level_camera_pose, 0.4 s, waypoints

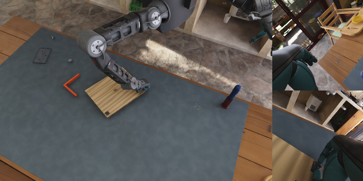R 40 1149 749, 4 100 3, 79 -5 62, 8, tips 17 31 105, 18 64 108, 6 44 70, -10 41 61. L 625 756 744, 0 100 0, -70 0 71, 96, tips 15 12 123, 21 -106 124, 4 -106 125, -13 -107 122. Base. Camera 1172, 0 84 54, 100 0 0
R510787437504600503579495562008t500500500i500500500m500500500r500500500 L656689436500600500430500571096t500500500i500500500m500500500r500500500 B500500500

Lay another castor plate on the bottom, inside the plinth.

R510785437504600503579495562009t500499501i500499500m500500503r500499504
